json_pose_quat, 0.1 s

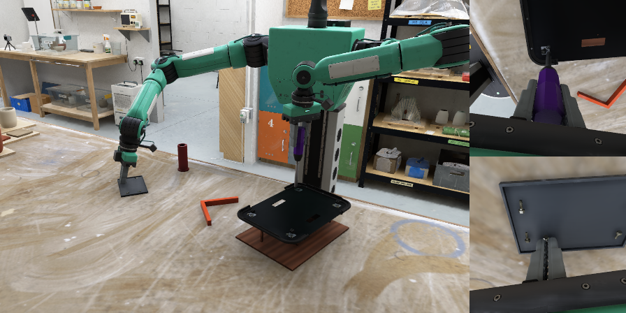R 637 -512 17, 22 -13 -97, 52 86 0, 3. L 484 119 246, -2 -4 -100, 87 -50 0, 29. Base. Camera 1539 510 650, -80 -47 -38, -51 86 1
{"right": {"position": [0.637, -0.512, 0.017], "rotation": [0.127, 0.266, 0.955, -0.035], "gripper": 0.003}, "left": {"position": [0.484, 0.119, 0.246], "rotation": [0.011, 0.866, 0.499, -0.019], "gripper": 0.029}, "base": [0.000, 0.000, 0.000]}

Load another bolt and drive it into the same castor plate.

{"right": {"position": [0.637, -0.513, 0.016], "gripper": 0.000}, "left": {"position": [0.485, 0.120, 0.247], "rotation": [0.010, 0.866, 0.499, -0.020], "gripper": 0.000}}
